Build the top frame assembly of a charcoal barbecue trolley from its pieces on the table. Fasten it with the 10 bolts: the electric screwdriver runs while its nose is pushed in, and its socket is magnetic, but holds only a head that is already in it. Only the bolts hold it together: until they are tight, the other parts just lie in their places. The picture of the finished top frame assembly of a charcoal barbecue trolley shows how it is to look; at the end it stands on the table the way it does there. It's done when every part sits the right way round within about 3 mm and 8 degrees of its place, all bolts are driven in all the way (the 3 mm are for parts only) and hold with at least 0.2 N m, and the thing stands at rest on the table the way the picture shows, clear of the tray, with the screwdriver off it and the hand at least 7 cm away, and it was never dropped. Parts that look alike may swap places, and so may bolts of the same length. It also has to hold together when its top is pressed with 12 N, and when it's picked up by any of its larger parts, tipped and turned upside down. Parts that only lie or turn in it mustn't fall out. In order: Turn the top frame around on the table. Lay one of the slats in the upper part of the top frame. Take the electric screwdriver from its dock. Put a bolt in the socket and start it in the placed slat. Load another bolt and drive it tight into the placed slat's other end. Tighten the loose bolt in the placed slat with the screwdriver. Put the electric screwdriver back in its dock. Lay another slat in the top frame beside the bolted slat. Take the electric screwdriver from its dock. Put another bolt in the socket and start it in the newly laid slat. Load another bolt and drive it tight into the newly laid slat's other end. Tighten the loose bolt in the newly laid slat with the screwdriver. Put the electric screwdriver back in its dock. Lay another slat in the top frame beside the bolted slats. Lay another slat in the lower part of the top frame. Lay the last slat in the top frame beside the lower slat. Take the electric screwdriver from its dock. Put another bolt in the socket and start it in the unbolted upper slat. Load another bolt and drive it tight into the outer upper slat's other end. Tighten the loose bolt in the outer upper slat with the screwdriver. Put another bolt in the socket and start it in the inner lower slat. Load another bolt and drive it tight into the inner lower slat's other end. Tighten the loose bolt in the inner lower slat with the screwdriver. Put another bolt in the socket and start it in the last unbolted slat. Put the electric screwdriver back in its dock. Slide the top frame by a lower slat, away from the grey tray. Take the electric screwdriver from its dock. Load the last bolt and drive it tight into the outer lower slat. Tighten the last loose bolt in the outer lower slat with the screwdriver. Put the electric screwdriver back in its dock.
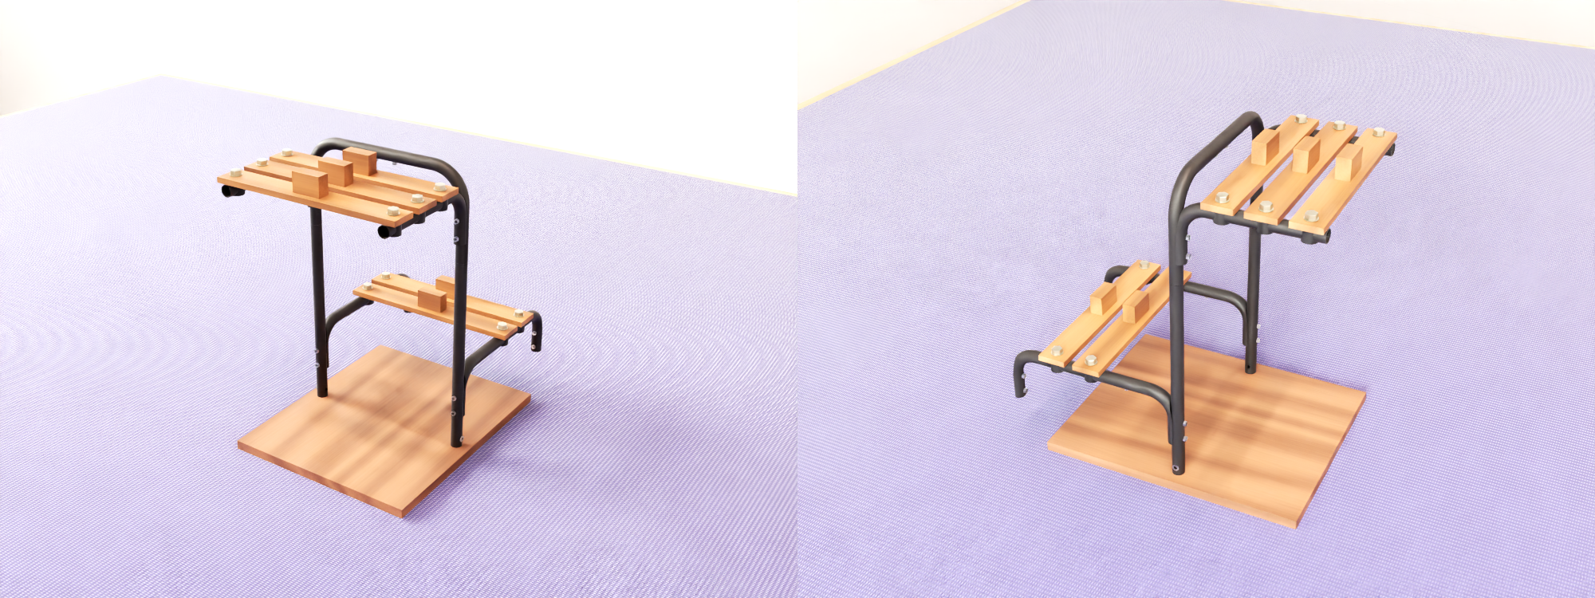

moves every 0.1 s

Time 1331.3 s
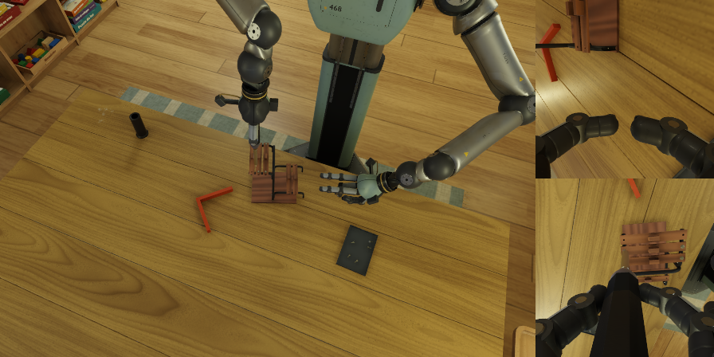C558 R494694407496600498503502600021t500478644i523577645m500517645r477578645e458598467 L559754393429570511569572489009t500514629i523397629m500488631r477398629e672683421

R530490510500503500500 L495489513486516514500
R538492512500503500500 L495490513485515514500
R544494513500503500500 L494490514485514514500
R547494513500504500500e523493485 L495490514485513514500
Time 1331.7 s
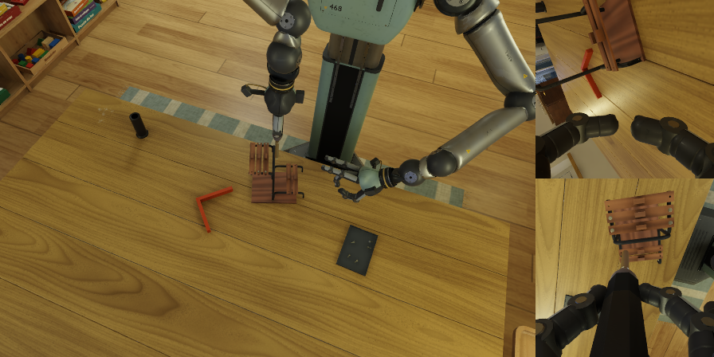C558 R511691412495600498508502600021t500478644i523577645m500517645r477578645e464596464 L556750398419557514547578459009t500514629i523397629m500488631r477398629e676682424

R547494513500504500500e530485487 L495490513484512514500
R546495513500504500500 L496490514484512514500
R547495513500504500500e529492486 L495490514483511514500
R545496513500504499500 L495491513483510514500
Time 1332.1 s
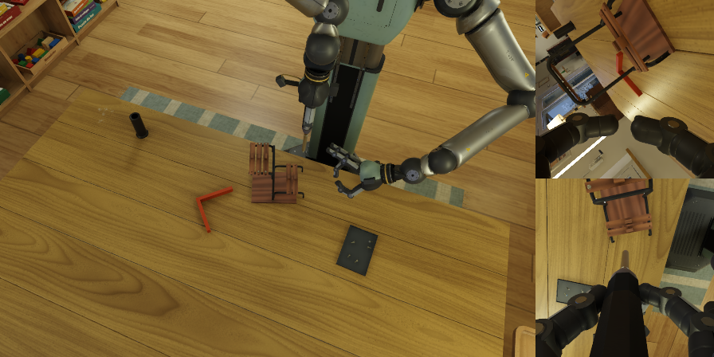C558 R532689417495600498514502599021t500478644i523577645m500517645r477578645e476591458 L554745403411543516522572434009t500514629i523397629m500488631r477398629e679682427

R541496513500504499500 L494490514482509514500
R535497511500503499500 L493490513482508514500
R528498508500502500500 L493491513482508515500
R520499506500502500500 L493491513481507515500
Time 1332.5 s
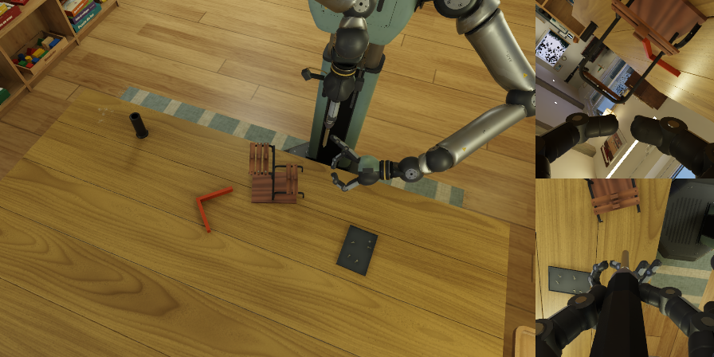C558 R546689420495600499519502598021t500478644i523577645m500517645r477578645e486591453 L552741409406528518499553415009t500514629i523397629m500488631r477398629e680684429

R511499504 L494491514481506515500
R504500503 L494490514481505515500
R500500503500500499500 L494491514481504514500
R499500502 L494491514481503514500
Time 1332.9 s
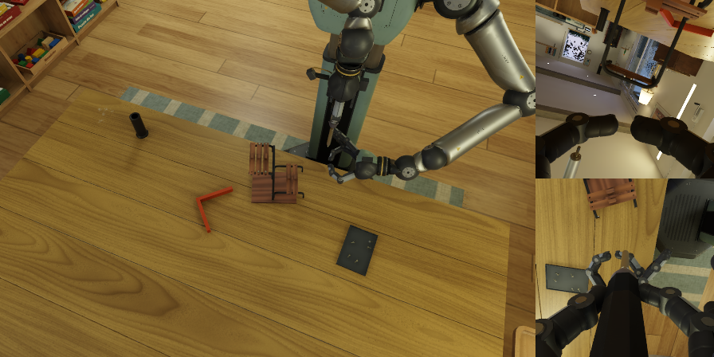C558 R548690421495600499520502598021t500478644i523577645m500517645r477578645e488591451 L549737414403513519484525404009t500514629i523397629m500488631r477398629e680686431

L494491512483502513500
L495493510486501512500
L497495508489501509500
L497496506493500506500
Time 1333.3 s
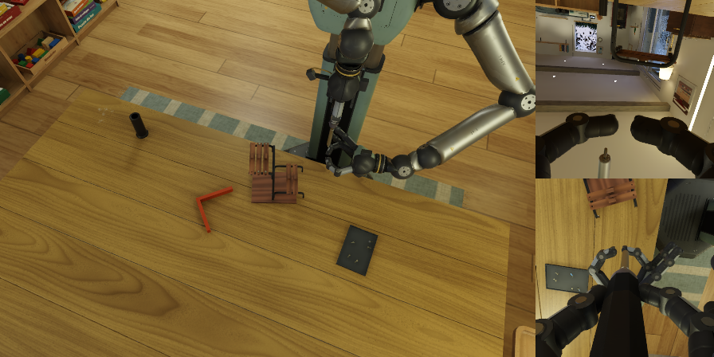C558 R548690421495600499519502598021t500478644i523577645m500517645r477578645e488592451 L547734417402501520480502402009t500514629i523397629m500488631r477398629e678689433

L498497503496500503500
hold
hold
L499500502
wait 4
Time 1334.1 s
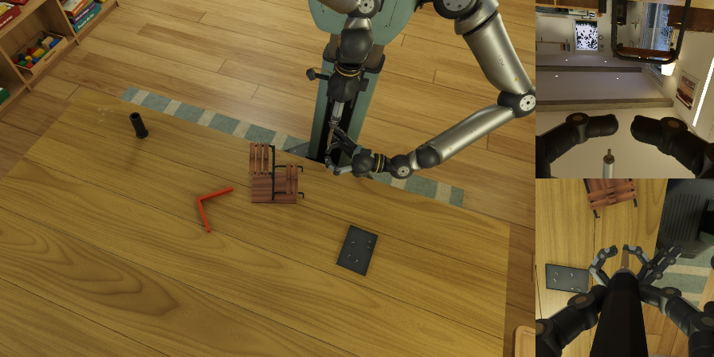C558 R548690421495600499519502598021t500478644i523577645m500517645r477578645e488592451 L547734418402500520480500402009t500514629i523397629m500488631r477398629e678689433

hold
hold
hold
hold
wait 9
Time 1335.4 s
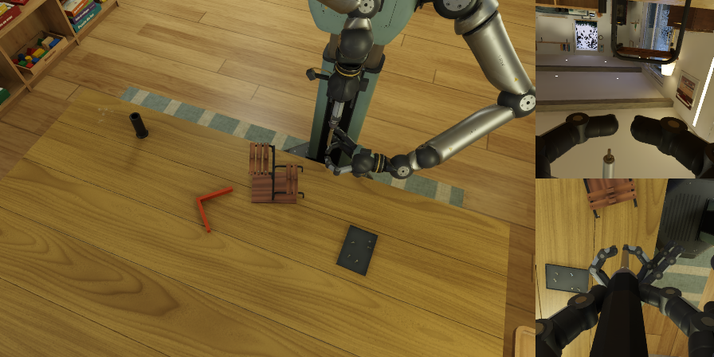C558 R548690421495600499519502598021t500478644i523577645m500517645r477578645e488592451 L547734418402500520480500402009t500514629i523397629m500488631r477398629e678689433

hold
hold
hold
hold
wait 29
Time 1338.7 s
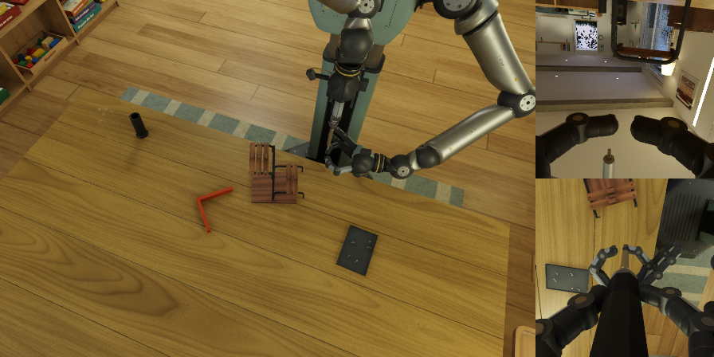C558 R548690421495600499519502598021t500478644i523577645m500517645r477578645e488592451 L547734418402500520480500402009t500514629i523397629m500488631r477398629e678689433

hold
hold
hold
hold
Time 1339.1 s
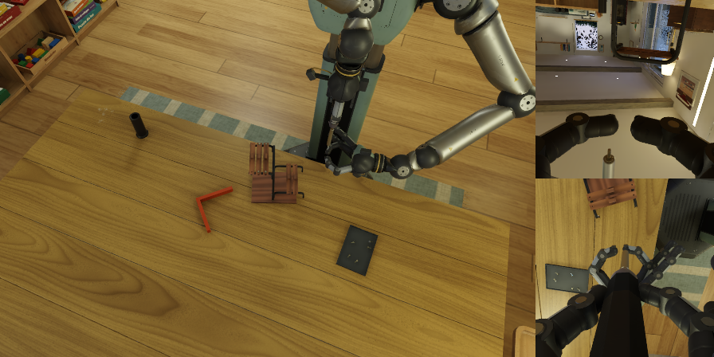C558 R548690421495600499519502598021t500478644i523577645m500517645r477578645e488592451 L547734418402500520480500402009t500514629i523397629m500488631r477398629e678689433

hold
hold
hold
hold
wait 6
